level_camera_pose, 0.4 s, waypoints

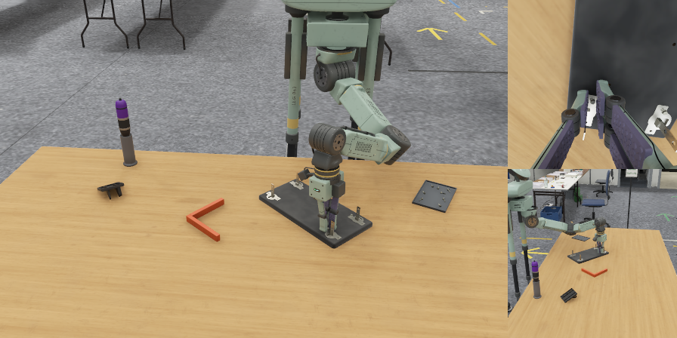R 186 756 1023, 4 100 -7, 67 2 74, 10. Base. Camera 788, 0 50 87, 100 1 0
R546689506504600493567502574010 B500500500

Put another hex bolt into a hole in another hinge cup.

R547678506505600493567502574015
